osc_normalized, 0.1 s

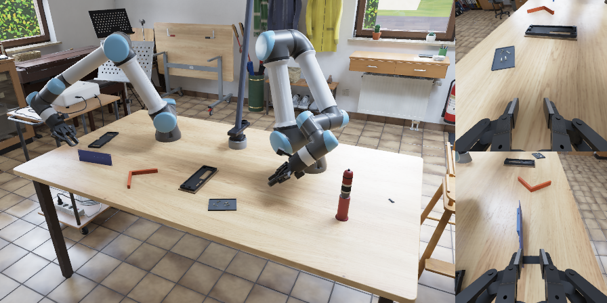R 515 -660 118, -2 72 -69, 100 6 3, 27. L 368 344 72, 30 -69 -65, -94 -32 -10, 40. Camera 1565 768 819, -79 -42 -44, -46 89 -2

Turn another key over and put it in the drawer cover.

[-0.008, 0.097, 0.036, -0.014, 0.000, 0.114, 0.44, -0.053, 0.137, 0.007, 0.002, 0.007, 0.032, 0.05]
